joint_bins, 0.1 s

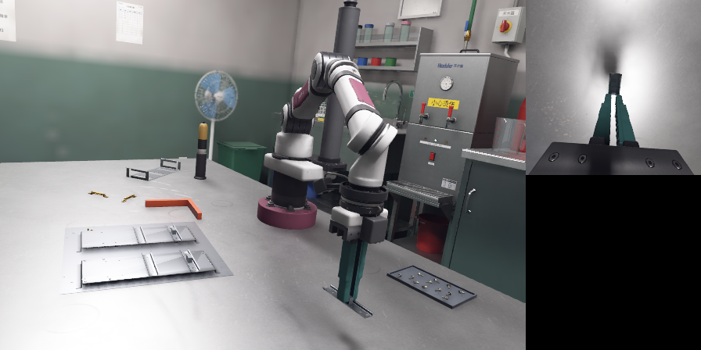R joints -62 60 56 -21 74 -47, 252 478 72, 0 0 -100, -100 3 0, 7. Camera 711 862 376, -57 -79 -22, -82 56 10

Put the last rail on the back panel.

136 121 139 130 123 123 14
